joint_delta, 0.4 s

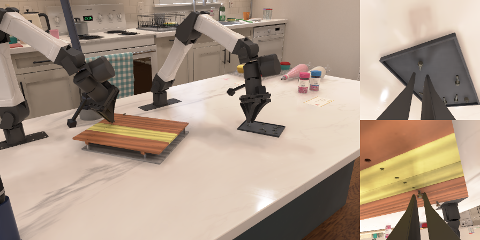R joints 49 -3 127 30 57 -49, 220 -17 816, -17 63 -76, -96 -26 0, 10. L joints -16 34 82 47 76 -30, 497 403 788, 34 -16 -93, 28 96 -6, 13. Camera 1176 -420 1209, -75 55 -37, 60 80 -3

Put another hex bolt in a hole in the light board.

L530578345627577569503
